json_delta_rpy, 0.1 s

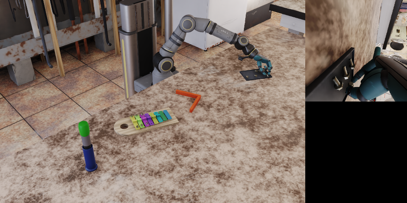R 538 330 14, 65 -35 -67, 48 88 0, 4, tips 12 27 104, 13 51 105, 5 37 62. Base. Camera 1349 -1155 967, -63 52 -58, 65 76 -3

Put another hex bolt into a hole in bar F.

{"arm": {"position": {"x": -0.5, "y": -1.3, "z": 0.6}, "rotation": {"roll": 0.0, "pitch": 0.0, "yaw": 2.0}, "grip": 0.06}}
